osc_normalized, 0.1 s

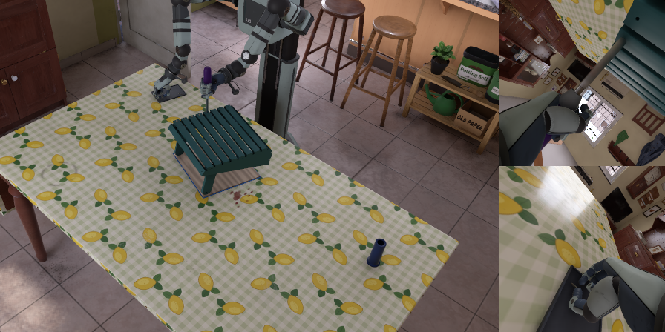R 539 -208 5, 0 0 -100, 90 -44 0, 2, tips 15 29 90, 16 50 91, 6 36 62, -8 34 56. L 671 210 300, 86 50 -10, -49 87 7, 0, tips 30 -53 87, 17 -30 59, 5 -29 58, -8 -27 54. Base. Camera 1823 1338 1449, -58 -44 -69, -65 75 7

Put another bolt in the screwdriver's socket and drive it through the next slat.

[0.001, -0.006, -0.006, 0.000, 0.000, 0.000, 0.96, 0.000, 0.000, 0.000, 0.000, 0.000, 0.000, 0.000, 0.000, 0.000, 0.000, 0.000, 0.000, 0.000, 0.000, 0.000, 0.000, 0.000, 0.000, 1.00, 0.000, 0.000, 0.000, 0.000, 0.000, 0.000, 0.000, 0.000, 0.000, 0.000, 0.000, 0.000, 0.000, 0.000, 0.000]
